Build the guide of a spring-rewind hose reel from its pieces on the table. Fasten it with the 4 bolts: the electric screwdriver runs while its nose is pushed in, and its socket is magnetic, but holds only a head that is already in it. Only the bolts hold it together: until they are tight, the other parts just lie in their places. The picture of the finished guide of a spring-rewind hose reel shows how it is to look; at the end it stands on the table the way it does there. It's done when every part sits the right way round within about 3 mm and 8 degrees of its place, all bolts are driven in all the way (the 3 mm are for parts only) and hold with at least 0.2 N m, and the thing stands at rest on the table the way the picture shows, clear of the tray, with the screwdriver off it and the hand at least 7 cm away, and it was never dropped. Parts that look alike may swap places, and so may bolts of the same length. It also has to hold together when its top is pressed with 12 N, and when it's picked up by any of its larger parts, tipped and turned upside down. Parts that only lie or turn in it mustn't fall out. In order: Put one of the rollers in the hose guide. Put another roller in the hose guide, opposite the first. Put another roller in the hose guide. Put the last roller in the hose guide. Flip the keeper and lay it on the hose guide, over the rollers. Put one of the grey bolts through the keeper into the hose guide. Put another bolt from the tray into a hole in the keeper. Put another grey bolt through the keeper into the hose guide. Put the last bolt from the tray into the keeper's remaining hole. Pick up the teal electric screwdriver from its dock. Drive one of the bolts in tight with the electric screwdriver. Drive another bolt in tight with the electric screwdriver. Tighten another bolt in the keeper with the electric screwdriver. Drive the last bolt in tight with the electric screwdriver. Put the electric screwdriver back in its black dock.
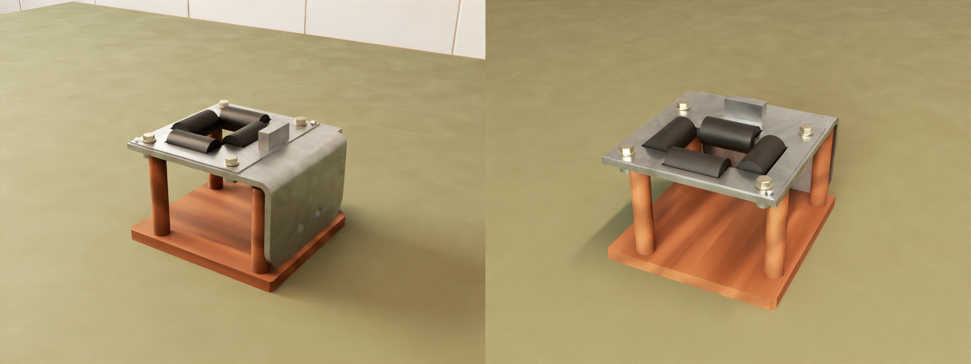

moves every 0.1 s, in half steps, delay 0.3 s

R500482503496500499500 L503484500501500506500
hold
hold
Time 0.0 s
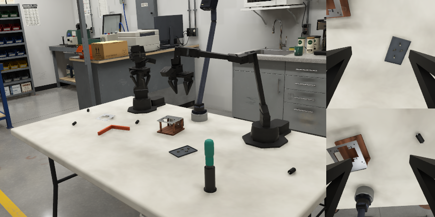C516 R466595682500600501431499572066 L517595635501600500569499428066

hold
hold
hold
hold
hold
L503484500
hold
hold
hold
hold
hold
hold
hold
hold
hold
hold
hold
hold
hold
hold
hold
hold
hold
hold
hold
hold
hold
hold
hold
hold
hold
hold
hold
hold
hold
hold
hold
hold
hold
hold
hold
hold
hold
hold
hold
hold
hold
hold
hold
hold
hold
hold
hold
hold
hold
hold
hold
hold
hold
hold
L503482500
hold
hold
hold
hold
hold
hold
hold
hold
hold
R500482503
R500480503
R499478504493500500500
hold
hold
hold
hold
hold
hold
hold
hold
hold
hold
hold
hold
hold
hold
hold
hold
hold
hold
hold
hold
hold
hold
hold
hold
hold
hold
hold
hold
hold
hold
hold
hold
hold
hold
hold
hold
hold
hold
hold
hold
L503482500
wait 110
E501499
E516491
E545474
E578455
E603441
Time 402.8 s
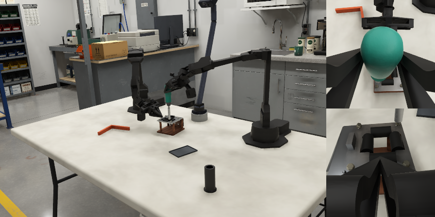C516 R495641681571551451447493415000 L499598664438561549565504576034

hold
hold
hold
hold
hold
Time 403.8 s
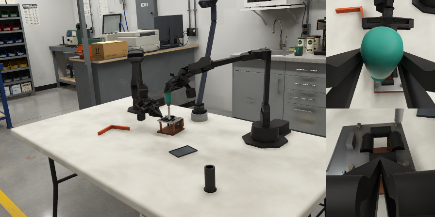C516 R495641681571551451447493415000 L499598664438561549565504576034

hold
hold
hold
hold
hold
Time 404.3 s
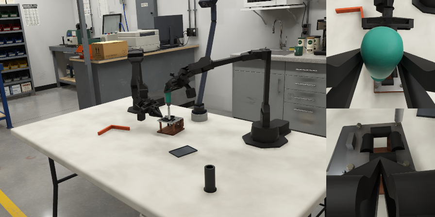C516 R495641681571551451447493415000 L499598664438561549565504576034

hold
hold
hold
hold
hold
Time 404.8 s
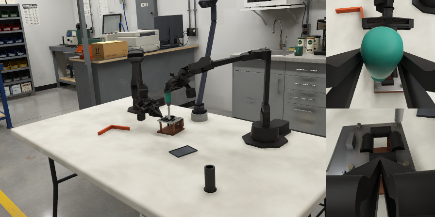C516 R495641681571551451447493415000 L499598664438561549565504576034

hold
hold
hold
hold
hold
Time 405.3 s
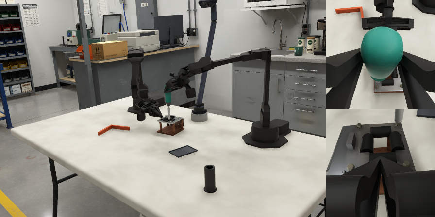C516 R495641681571551451447493415000 L499598664438561550565504576034

hold
hold
hold
hold
hold
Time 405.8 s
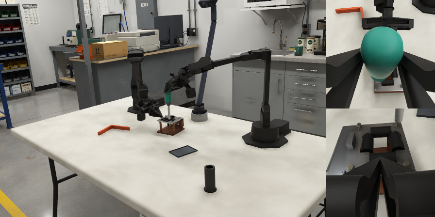C516 R495641681571551451447493415000 L499598664438561550565504576034

hold
hold
hold
L496482499
L497490494503498503500
L495496487501498501500
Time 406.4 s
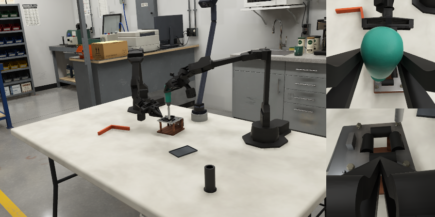C516 R495641681571551451447493415000 L499598664438561550565504576034

L495500479
L494502478501496501500
L494504480
L495504487
hold
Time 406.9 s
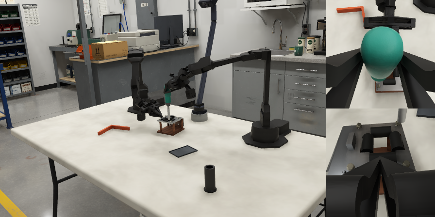C516 R495641681571551451447493415000 L498598663438561549564504576034

L501486496500498506500
L507464498502498510500
L510456501502500513500
L511452503
L513450504
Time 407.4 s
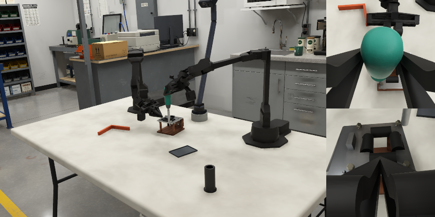C516 R495641681571551451447493415000 L498601661438561549564504577034

L516450504
L516452504
hold
L513454504
L510456504
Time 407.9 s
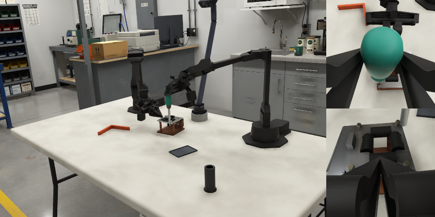C516 R495641681571551451447493415000 L499601661438561549564504577034

L503464503503500508500
L494476500504500504500
L490480499503498503500
L486478497
L487474502
